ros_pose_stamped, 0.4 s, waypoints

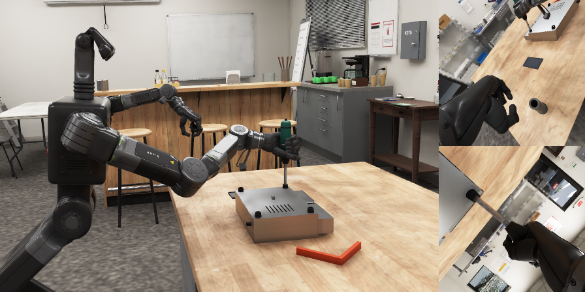R 729 -61 968, 63 -77 -11, 75 64 -17, 0, tips 36 65 102, 19 34 73, 5 33 73, -8 28 68, -21 28 68. L 419 434 964, 0 -1 -100, -87 49 0, 4, tips 17 -33 107, 18 -61 108, 6 -43 74, -10 -40 66, -21 -39 59. Base. Camera 179 -1571 1303, 17 97 -19, 98 -18 -4
right_pose: {position: {x: 0.7291, y: -0.0613, z: 0.9685}, orientation: {x: 0.259, y: 0.699, z: -0.336, w: 0.576}}
right_gripper: {position: 0.0000}
right_thumb: {thumb_x: 0.0364, thumb_y: 0.0653, thumb_z: 0.1017}
right_index: {index_x: 0.0193, index_y: 0.0342, index_z: 0.0730}
right_middle: {middle_x: 0.0054, middle_y: 0.0326, middle_z: 0.0726}
right_ring: {ring_x: -0.0084, ring_y: 0.0277, ring_z: 0.0682}
right_little: {little_x: -0.0209, little_y: 0.0275, little_z: 0.0681}
left_pose: {position: {x: 0.4193, y: 0.4338, z: 0.9640}, orientation: {x: 0.504, y: -0.864, z: 0.003, w: 0.002}}
left_gripper: {position: 0.0037}
left_thumb: {thumb_x: 0.0172, thumb_y: -0.0333, thumb_z: 0.1066}
left_index: {index_x: 0.0183, index_y: -0.0606, index_z: 0.1083}
left_middle: {middle_x: 0.0061, middle_y: -0.0434, middle_z: 0.0741}
left_ring: {ring_x: -0.0097, ring_y: -0.0401, ring_z: 0.0659}
left_little: {little_x: -0.0210, little_y: -0.0393, little_z: 0.0592}
base: {forward: 0.0000, left: 0.0000, turn_left: 0.000}

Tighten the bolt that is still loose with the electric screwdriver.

right_pose: {position: {x: 0.7277, y: -0.0621, z: 0.9634}, orientation: {x: 0.254, y: 0.700, z: -0.340, w: 0.574}}
right_thumb: {thumb_x: 0.0341, thumb_y: 0.0704, thumb_z: 0.0984}
right_index: {index_x: 0.0216, index_y: 0.0442, index_z: 0.0530}
right_middle: {middle_x: 0.0061, middle_y: 0.0447, middle_z: 0.0557}
right_ring: {ring_x: -0.0108, ring_y: 0.0425, ring_z: 0.0515}
right_little: {little_x: -0.0220, little_y: 0.0405, little_z: 0.0452}
left_pose: {position: {x: 0.4198, y: 0.4339, z: 0.9641}, orientation: {x: 0.506, y: -0.862, z: 0.005, w: 0.002}}
left_thumb: {thumb_x: 0.0171, thumb_y: -0.0334, thumb_z: 0.1066}
left_index: {index_x: 0.0182, index_y: -0.0604, index_z: 0.1082}
left_middle: {middle_x: 0.0059, middle_y: -0.0440, middle_z: 0.0734}
left_ring: {ring_x: -0.0098, ring_y: -0.0401, ring_z: 0.0658}
left_little: {little_x: -0.0209, little_y: -0.0395, little_z: 0.0591}
base: {forward: -0.0002, left: 0.0002, turn_left: 0.000}
